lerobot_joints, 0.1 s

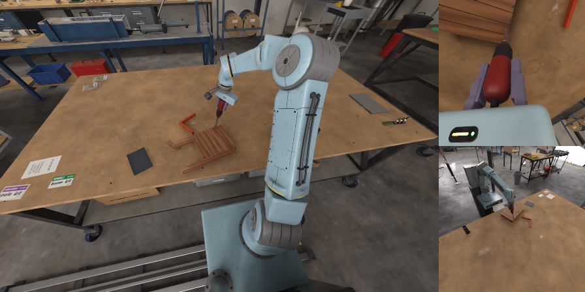R joints 20 32 32 92 -22 62 38, 606 55 225, 10 23 -97, 69 68 23, 30. Torso joints 456. Base. Camera 13 170 676, 60 -12 -79, -20 -98 0
{"j1.pos": 20.4, "j2.pos": 32.2, "j3.pos": 32.5, "j4.pos": 92.0, "j5.pos": -22.2, "j6.pos": 61.6, "j7.pos": 38.1, "grip.pos": 42, "t1.pos": 455.9, "forward.pos": 0.0, "left.pos": 0.0, "turn_left.pos": 0.0}

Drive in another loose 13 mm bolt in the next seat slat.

{"j1.pos": 27.4, "j2.pos": 29.9, "j3.pos": 36.3, "j4.pos": 98.9, "j5.pos": -15.1, "j6.pos": 52.3, "j7.pos": 34.9, "grip.pos": 0, "t1.pos": 456.0, "forward.pos": 0.0, "left.pos": 0.1, "turn_left.pos": 0.0}
